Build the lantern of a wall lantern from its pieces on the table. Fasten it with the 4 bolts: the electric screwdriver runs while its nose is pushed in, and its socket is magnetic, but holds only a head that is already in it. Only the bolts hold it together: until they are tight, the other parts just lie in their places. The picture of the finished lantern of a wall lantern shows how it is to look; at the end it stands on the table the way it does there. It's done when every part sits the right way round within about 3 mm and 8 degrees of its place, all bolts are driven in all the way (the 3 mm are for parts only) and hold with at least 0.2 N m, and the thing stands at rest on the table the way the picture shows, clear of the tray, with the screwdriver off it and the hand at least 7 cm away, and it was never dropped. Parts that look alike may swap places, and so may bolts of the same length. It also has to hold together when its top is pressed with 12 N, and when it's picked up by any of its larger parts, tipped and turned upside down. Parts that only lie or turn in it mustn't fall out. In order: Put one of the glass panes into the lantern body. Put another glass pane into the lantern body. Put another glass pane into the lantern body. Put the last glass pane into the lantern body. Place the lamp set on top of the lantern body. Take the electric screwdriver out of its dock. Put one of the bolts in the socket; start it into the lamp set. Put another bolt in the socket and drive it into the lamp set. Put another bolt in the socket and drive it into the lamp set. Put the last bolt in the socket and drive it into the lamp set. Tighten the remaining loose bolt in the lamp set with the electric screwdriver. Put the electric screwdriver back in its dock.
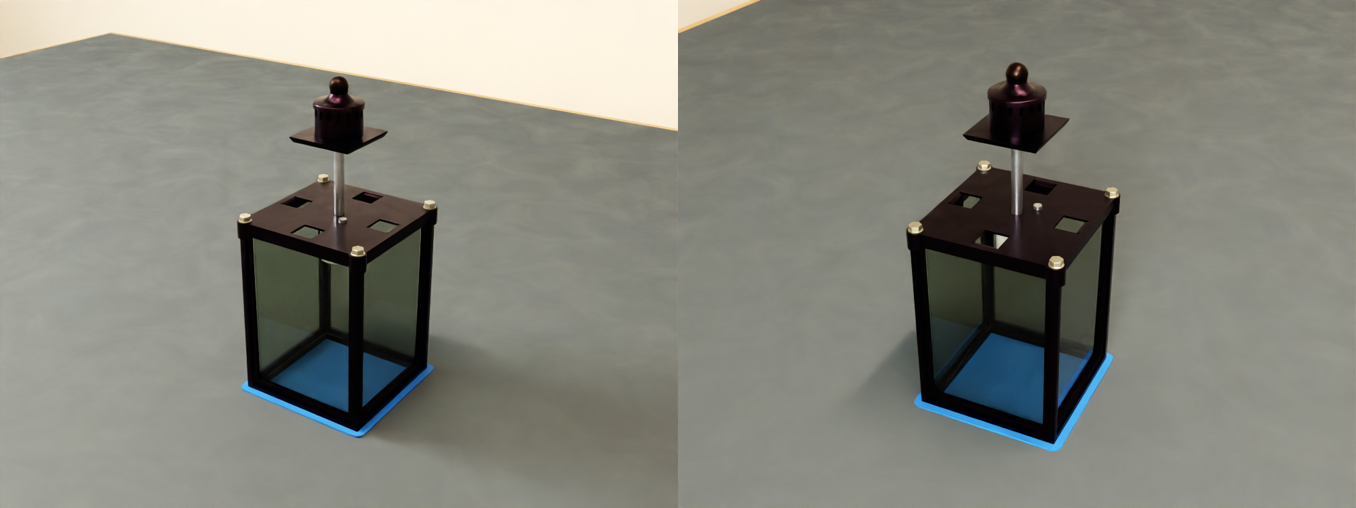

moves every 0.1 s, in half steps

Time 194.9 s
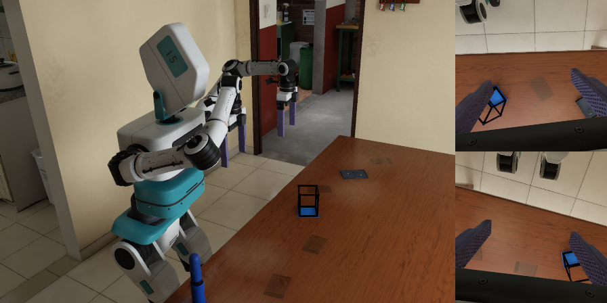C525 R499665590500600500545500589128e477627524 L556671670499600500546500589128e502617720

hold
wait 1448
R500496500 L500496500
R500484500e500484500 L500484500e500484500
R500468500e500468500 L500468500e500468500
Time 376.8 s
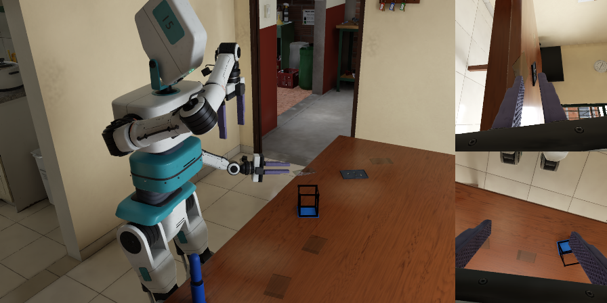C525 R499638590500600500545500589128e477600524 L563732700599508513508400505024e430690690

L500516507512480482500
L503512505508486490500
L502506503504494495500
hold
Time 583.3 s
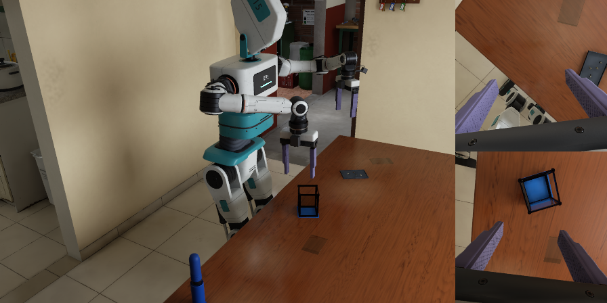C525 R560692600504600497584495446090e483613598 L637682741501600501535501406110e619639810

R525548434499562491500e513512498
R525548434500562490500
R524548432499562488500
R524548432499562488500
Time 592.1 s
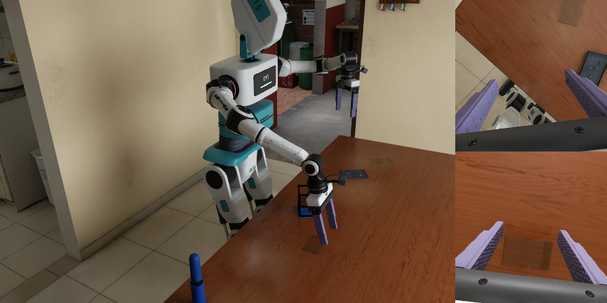C525 R578726552522597487448500414090e505633599 L637682741501600501535501406110e619639810

R497528500489500484500
R497534500488500479500
R498534501488500479500
R498528504492500486500
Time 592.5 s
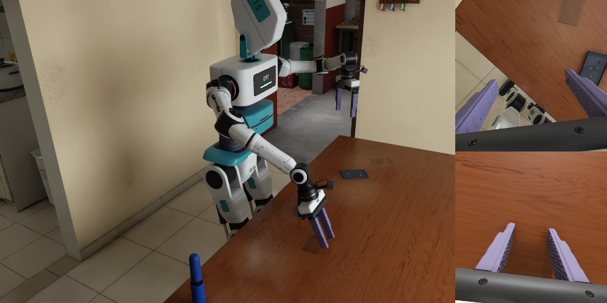C525 R577734552535591478448499415052e496635597 L637682741501600501535501406110e619639810

R500520503497500492500
R499518498
R497518500
R493514505
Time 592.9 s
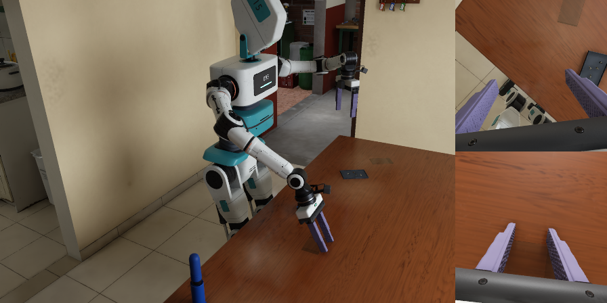C525 R577738553537590478448500415052e495637597 L637682741501600501535501406110e619639810

R487508509
R476504514
R464504522
R452504529
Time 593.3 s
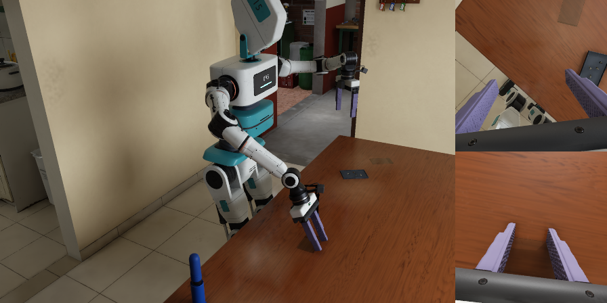C525 R571738556537590477448500415052e490635597 L637682741501600501535501406110e619639810

R445504533
R441504534
R441504534501502502500
R442504536501506502500
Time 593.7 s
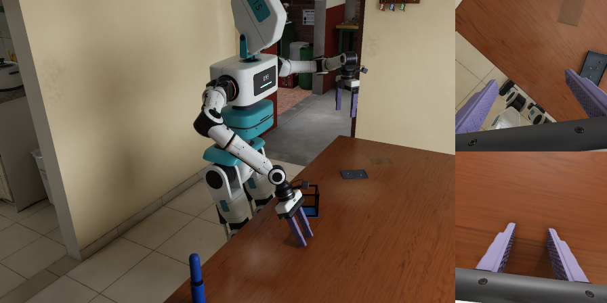C525 R559738563537590476447499415052e478633597 L637682741501600501535501406110e619639810

R440504537501512502500
R439504535501526502500
R438504533503540500500
R439504535503546500500
